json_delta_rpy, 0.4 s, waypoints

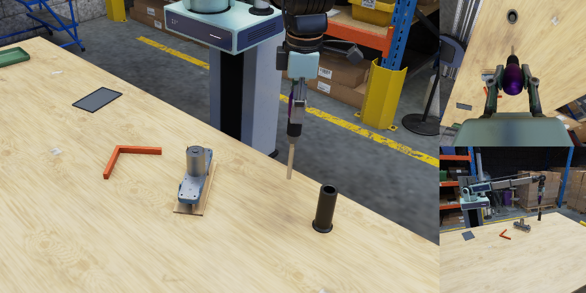R 527 715 309, 0 1 -100, 79 61 0, 34. Base. Camera 1174 1113 753, -59 -56 -58, -68 73 0

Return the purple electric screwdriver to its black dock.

{"arm": {"position": {"x": -53.1, "y": 74.8, "z": -2.9}, "rotation": {"roll": -0.1, "pitch": 0.0, "yaw": 2.1}, "grip": 0.00}}
